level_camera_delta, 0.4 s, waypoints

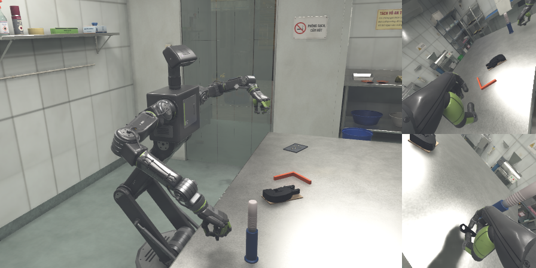R 41 708 1030, 0 100 0, 100 0 -3, 3, tips 18 34 107, 19 60 107, 6 45 63, -10 43 56, -22 42 51. L 325 462 1820, 10 98 -18, -47 21 86, 16, tips 17 -25 106, 17 -69 107, 6 -44 74, -10 -40 66, -21 -39 59. Base. Camera 749, -1 30 95, 100 2 0

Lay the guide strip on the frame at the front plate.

R543464550512513507497t502508496i501492495m500499500r500500500l500500501 L500500500500500500501t500500500i500500500m501500500l500500500 B500500500
